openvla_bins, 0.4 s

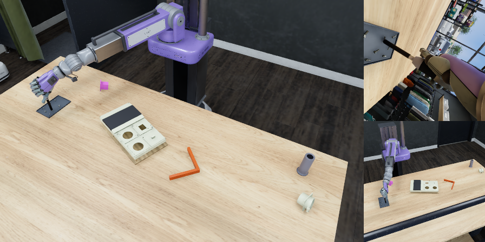R -710 -156 1388, -94 12 33, -11 80 -59, 0, tips 65 95 79, 22 49 90, 5 38 84, -11 36 79, -28 41 75. Base. Camera 1021, 1 -71 -71

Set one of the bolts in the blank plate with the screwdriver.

127 129 129 128 128 128 0 128 128 128 128 128 128 128 128 128 128 128 128 128 128 128 128 128 128
